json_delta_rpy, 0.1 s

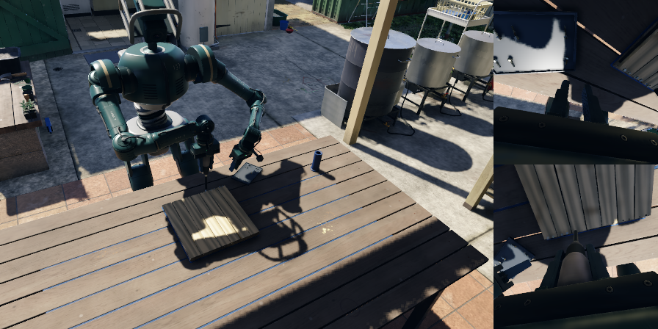R 385 53 164, 1 0 -100, -7 -100 0, 34. L 341 222 66, -24 -26 -94, 28 -94 19, 22. Base. Camera 1442 -494 1104, -64 46 -61, 54 84 6

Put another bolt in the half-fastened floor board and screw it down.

{"right": {"position": {"x": -0.3, "y": 0.2, "z": 0.0}, "grip": 0.22}, "left": {"position": {"x": -0.4, "y": 21.0, "z": -4.8}, "rotation": {"roll": -0.5, "pitch": 6.4, "yaw": 1.4}, "grip": 0.19}}
